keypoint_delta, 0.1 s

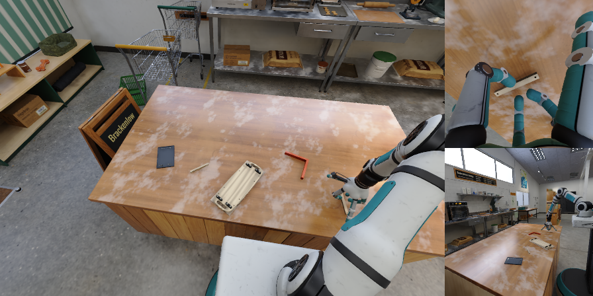R 574 867 385, 0 100 0, 100 0 2, 28, tips 0 -22 132, 113 -37 129, 13 17 132, -13 18 133, -113 -37 129. Base. Camera 900, 0 78 62, 100 0 0

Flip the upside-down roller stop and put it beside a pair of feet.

R501503497496500501505500498t500500500i500500500m500500500r500500500l499500500 B500500500
